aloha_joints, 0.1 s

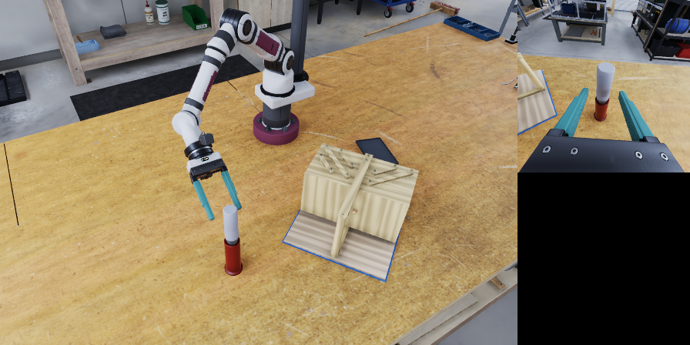R joints 63 45 88 69 58 41, 420 -415 188, 87 -3 -50, -4 -100 0, 58. Camera 1007 -669 880, -64 38 -67, 50 86 1
[1.097, 0.787, 1.545, 1.211, 1.007, 0.715, 0.72]

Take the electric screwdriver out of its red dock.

[1.074, 0.816, 1.516, 1.232, 0.988, 0.722, 0.57]
